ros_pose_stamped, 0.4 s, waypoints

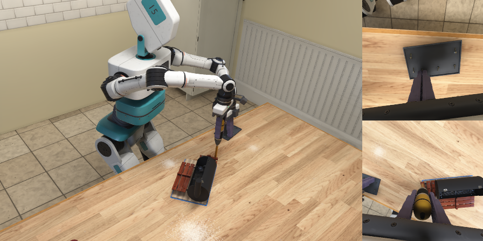R 535 -90 197, 1 0 -100, 0 -100 0, 36. L 510 178 17, 17 -3 -98, 16 99 0, 2. Base. Camera 935 -1310 1094, -37 75 -55, 88 48 6
right_pose: {position: {x: 0.5349, y: -0.0897, z: 0.1971}, orientation: {x: 1.000, y: 0.002, z: 0.003, w: 0.002}}
right_gripper: {position: 0.0360}
left_pose: {position: {x: 0.5104, y: 0.1776, z: 0.0171}, orientation: {x: 0.082, y: 0.993, z: -0.007, w: 0.088}}
left_gripper: {position: 0.0018}
base: {forward: 0.0000, left: 0.0000, turn_left: 0.000}

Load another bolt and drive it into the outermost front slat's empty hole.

right_pose: {position: {x: 0.5362, y: -0.0946, z: 0.1952}, orientation: {x: 1.000, y: 0.006, z: 0.002, w: 0.004}}
right_gripper: {position: 0.0260}
left_pose: {position: {x: 0.5105, y: 0.1773, z: 0.0158}, orientation: {x: 0.082, y: 0.993, z: -0.006, w: 0.085}}
left_gripper: {position: 0.0005}
